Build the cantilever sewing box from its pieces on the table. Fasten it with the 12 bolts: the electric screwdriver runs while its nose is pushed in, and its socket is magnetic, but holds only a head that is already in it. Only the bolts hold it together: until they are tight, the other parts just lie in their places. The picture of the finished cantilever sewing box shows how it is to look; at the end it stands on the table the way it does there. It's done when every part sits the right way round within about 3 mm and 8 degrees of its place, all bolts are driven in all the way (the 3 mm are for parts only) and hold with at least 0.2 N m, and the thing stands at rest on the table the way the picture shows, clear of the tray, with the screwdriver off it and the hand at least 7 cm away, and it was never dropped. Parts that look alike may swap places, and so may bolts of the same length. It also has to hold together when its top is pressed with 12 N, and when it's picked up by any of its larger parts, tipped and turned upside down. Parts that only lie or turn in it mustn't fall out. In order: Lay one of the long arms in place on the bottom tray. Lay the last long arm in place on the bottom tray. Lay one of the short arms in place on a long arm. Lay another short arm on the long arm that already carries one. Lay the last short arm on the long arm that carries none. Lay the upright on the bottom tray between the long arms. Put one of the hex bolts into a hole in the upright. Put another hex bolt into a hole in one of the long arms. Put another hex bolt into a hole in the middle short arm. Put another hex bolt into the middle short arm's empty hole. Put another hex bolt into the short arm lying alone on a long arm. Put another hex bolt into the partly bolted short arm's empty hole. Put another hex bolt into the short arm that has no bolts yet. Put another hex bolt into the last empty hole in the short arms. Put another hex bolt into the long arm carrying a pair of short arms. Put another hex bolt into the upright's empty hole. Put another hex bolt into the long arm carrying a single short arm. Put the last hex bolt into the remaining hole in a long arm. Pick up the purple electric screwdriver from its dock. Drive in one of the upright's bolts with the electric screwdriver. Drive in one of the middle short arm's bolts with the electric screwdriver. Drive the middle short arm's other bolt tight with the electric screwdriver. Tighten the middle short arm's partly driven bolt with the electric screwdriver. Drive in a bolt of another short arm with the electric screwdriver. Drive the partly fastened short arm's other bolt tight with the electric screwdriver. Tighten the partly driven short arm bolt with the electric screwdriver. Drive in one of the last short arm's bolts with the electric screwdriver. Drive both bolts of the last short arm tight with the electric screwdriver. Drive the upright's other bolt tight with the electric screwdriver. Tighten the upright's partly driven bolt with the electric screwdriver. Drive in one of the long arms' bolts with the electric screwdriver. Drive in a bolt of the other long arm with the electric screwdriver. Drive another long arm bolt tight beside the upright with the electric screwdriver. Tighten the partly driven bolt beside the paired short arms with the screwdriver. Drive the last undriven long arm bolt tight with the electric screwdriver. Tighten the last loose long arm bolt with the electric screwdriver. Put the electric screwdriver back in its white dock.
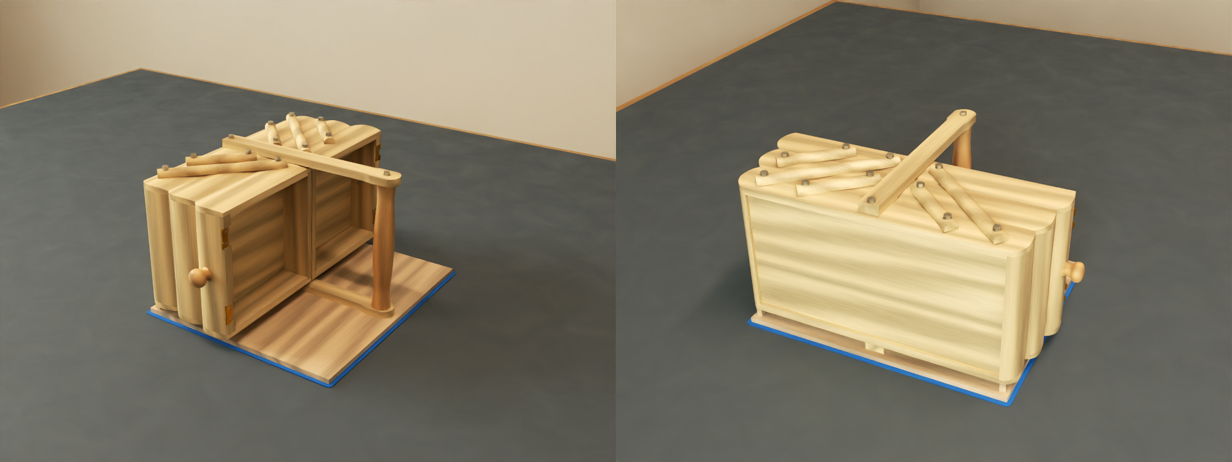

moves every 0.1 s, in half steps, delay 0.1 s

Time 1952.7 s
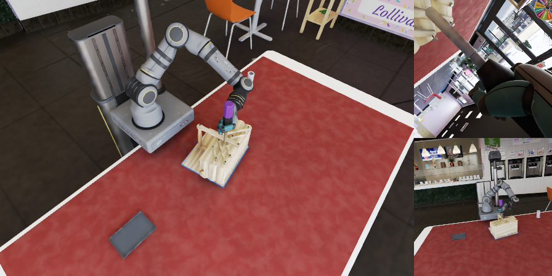C552 R513667393412512454547510412000t531555585i516528562m505528561e479621468

hold
Rt497507496
hold
hold
hold
hold
hold
hold
hold
Rt498507496
hold
hold
hold
hold
Rt497507496
hold
Ri502508481
hold
hold
hold
hold
hold
hold
hold
hold
hold
Rt498507495
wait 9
Rm499510486
Rt497506497
hold
Rm500510486
hold
hold
Ri501508480
hold
hold
hold
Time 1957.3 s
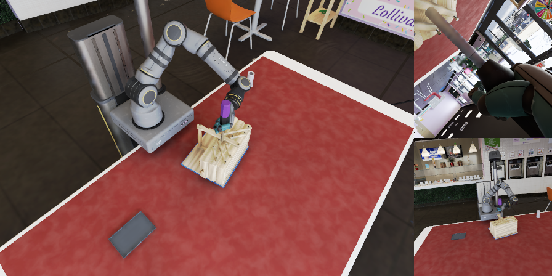C552 R512666393412512454547510412000t531555586i516528562m505528561e478620468

hold
hold
Rm501510486
hold
Rt497507496
hold
hold
hold
Rm500510486
Rt498507495
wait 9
Ri502508481
R487500493
R470500487
R456500479t497506497
R446502475
R452504478
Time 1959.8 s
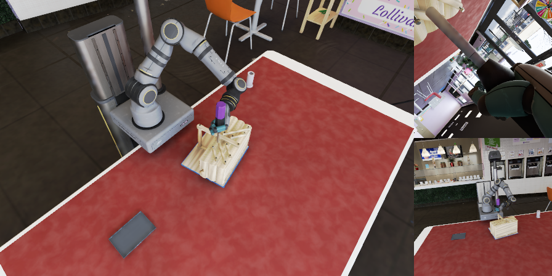C552 R506667391412512454547510412000t531555585i516528562m505528561e476618468

R461506484
R478506491m499510486
R489508495
R497508497
R499508498
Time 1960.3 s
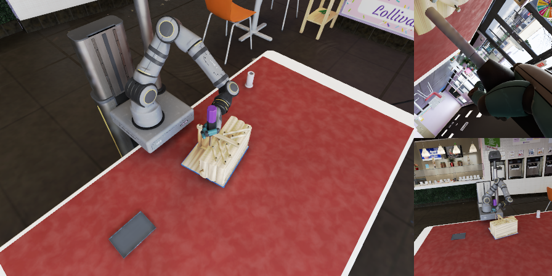C552 R500669388412512454547510412000t531555586i516528562m504528561e472615467

R500506498m500510486
hold
R502500499
R503498497t498507496
R503498497
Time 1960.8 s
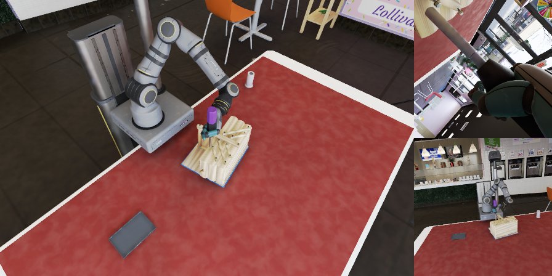C552 R500670388412512454547510412000t531555586i516528562m504528561e473616467

R502498499
R502498499m501510486
Rt497507495
R501498496
hold
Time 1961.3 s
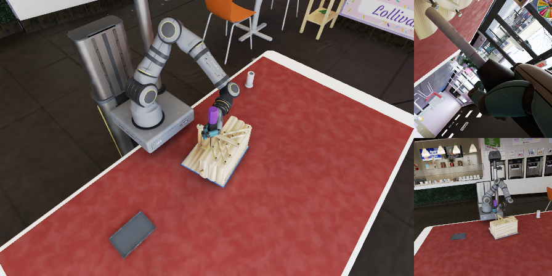C552 R501670388412512454547510412000t531555586i516528562m505528561e474616467

R499498498
R496498499
R496494499i501508480
R498490500e497500505
R499490498m500510486
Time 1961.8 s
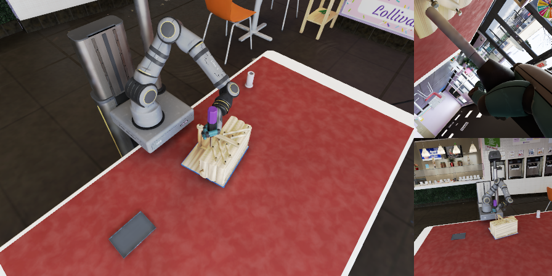C552 R500669388412512454547510412000t531555585i516528562m505528561e473616467

hold
hold
hold
hold
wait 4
R506496501m499510486
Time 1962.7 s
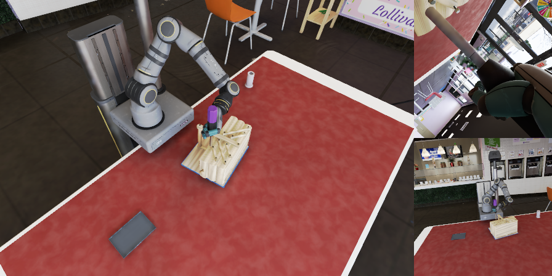C552 R500668388412512454547510412000t531555585i516528562m505528561e473616468

R518490504
R533486510
R544488514
R547494517
R542498514m500510486
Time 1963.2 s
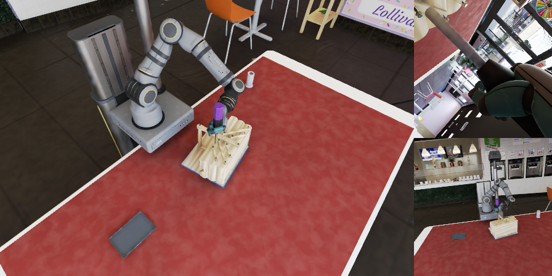C552 R507667390412512454547510412000t531555585i516528562m504528561e475617468

R531498509
hold
R504498501m501510486
Ri502508481
hold
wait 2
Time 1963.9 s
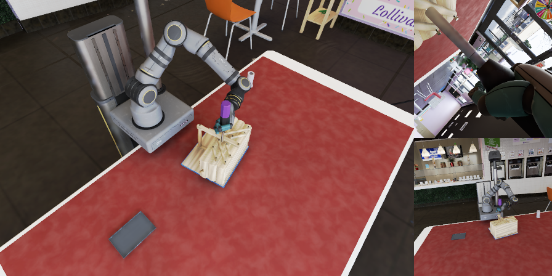C552 R512667392412512454547510412000t531555585i516528562m505528561e478620469

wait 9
Rm500510486
Rt497507496
hold
hold
hold
Ri501508481
hold
hold
hold
hold
hold
Rm499510486
hold
hold
hold
hold
Rm501510487
hold
hold
Rm500510486
hold
hold
Rt498507496
Ri502508480
hold
hold
hold
hold
Rt498508495
hold
hold
hold
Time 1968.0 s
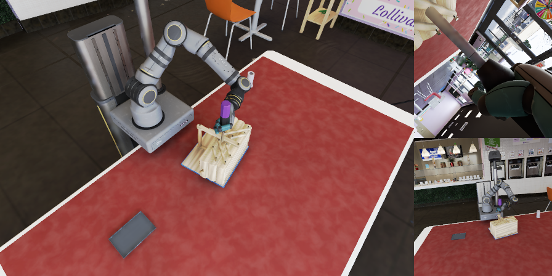C552 R512667392412512454547510412000t531555586i516528562m505528561e478620469

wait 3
Rm500509485
hold
R493498496
R478498489
R463500481
R448502475
R446502477
R455504481t497508495
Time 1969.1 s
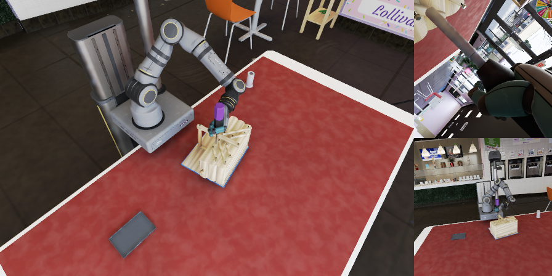C552 R505667389412512454547510412000t531555586i516528562m505528561e475618468

R468506486
R485508492
R493508494
R499508496
R500508498
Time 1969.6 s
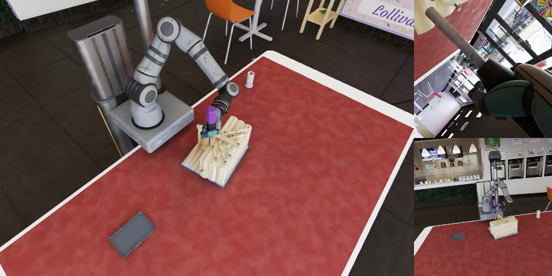C552 R500669387412512454547510412000t531555586i516528562m505528561e473616467

hold
R502502500
R502498499
R502498499i501508481m501510486
R502498499
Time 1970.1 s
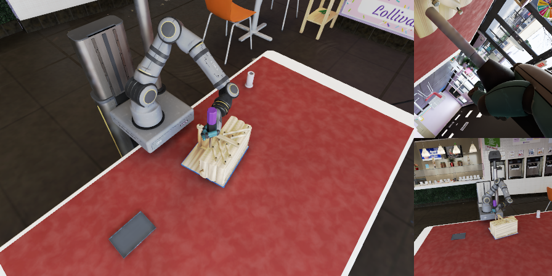C552 R500670387412512454547510412000t531555586i516528562m505528561e474616468

R502498499
R502498499
R502498499
Rm500510486
hold
R499498498
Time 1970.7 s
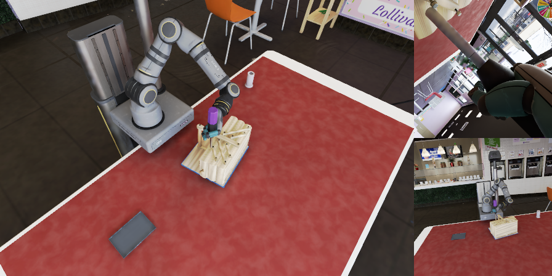C552 R501670388412512454547510412000t531555586i516528562m505528561e474617468

R499496498
R497492497
R497490497
hold
hold
Rm500510486
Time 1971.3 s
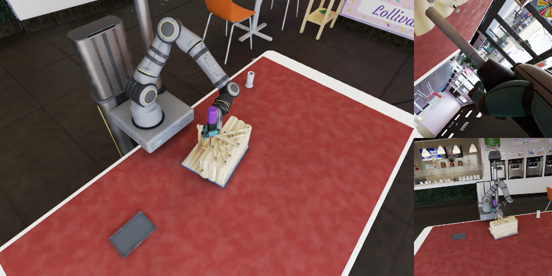C552 R500668387412512454547510412000t531555586i516528562m505528561e473616467

R500498498
hold
hold
Rt497507495
R510494502
R523488507
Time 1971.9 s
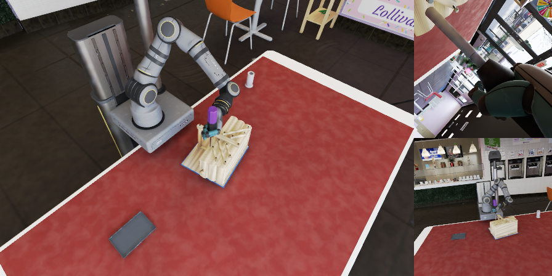C552 R501668387412512454547510412000t531555585i516528562m505528561e473616467

R538488515t497507496
R547492519
R547498517m499510486
R538500515
R523500507
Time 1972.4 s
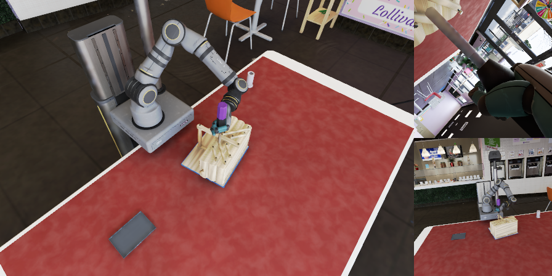C552 R510667391412512454547510412000t531555585i516528562m504528561e477619468

hold
hold
Rm500510486
hold
Rm501510486
Ri502508480
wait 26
Rt498506496
hold
hold
hold
Rm500509485
